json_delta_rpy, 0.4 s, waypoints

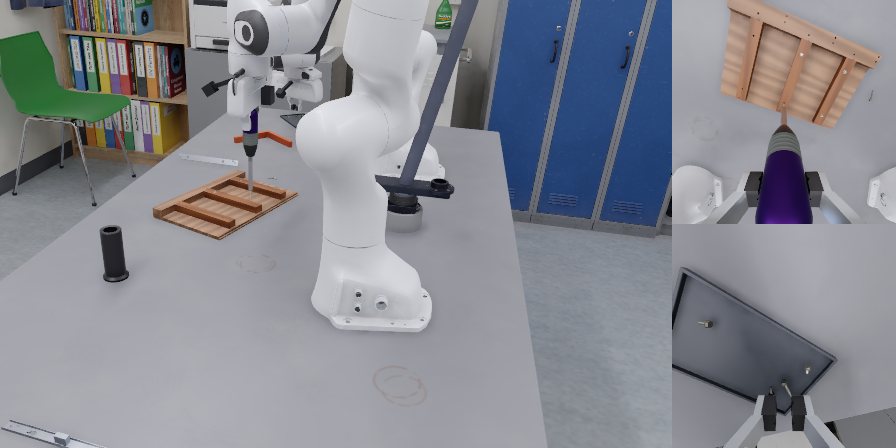R 453 -762 43, 0 0 -100, 94 -35 0, 12. L 355 42 226, -1 0 -100, 0 -100 0, 35. Camera -71 1325 632, 15 -89 -44, -98 -19 5

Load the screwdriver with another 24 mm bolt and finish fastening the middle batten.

{"right": {"position": {"x": -1.4, "y": 0.6, "z": -20.8}}, "left": {"position": {"x": 1.4, "y": -0.4, "z": -7.8}, "grip": 0.00}}
